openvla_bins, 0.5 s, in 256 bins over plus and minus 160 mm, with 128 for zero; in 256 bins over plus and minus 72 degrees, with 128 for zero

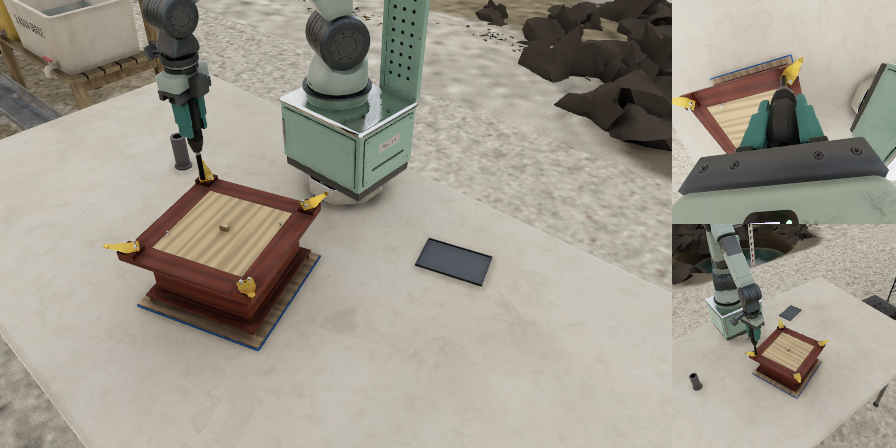R -286 -195 1073, 0 76 64, 47 -57 67, 32. Camera 1583, 0 -77 -64

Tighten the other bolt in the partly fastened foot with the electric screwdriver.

128 128 128 128 128 128 0
